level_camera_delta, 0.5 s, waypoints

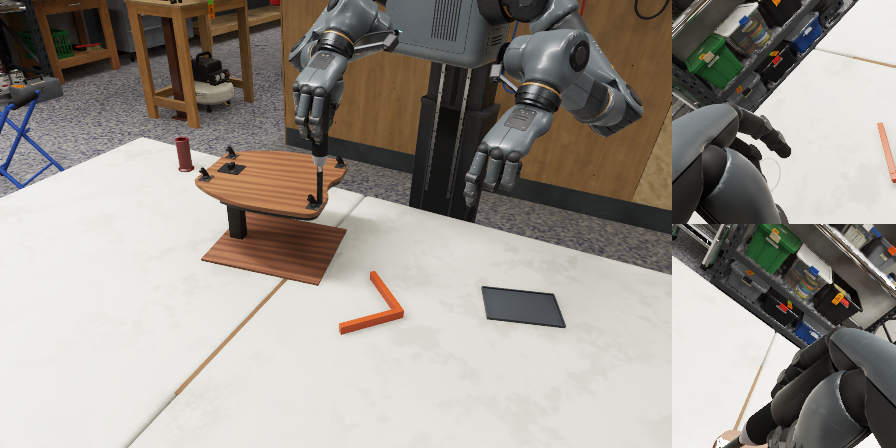R -20 314 796, -5 100 -8, -51 -9 -86, 19, tips 11 29 123, 25 66 123, 6 64 124, -14 43 56. L 254 353 664, 0 100 0, 66 0 75, 46, tips 16 -4 122, 27 -89 124, 6 -44 75, -13 -41 66. Base. Camera 1406, 1 54 84, 100 -2 0

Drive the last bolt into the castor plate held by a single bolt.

R499512500500500500486t508535485i499486495m500482491r500500500 L500500500500500500499t500500500i500500500m500500500r500500499 B500500500
